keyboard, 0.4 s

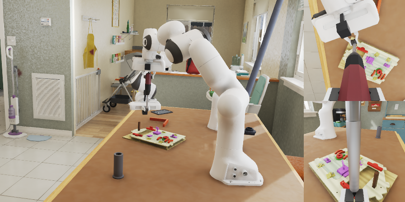R -14 461 1836, 18 9 -98, -98 0 -18, 2. L -11 250 1825, -1 100 1, 99 1 -16, 34. Camera 590, 1 22 98, 100 -4 0

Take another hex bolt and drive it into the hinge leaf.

R> x2 L> a2 r4 s1 x34
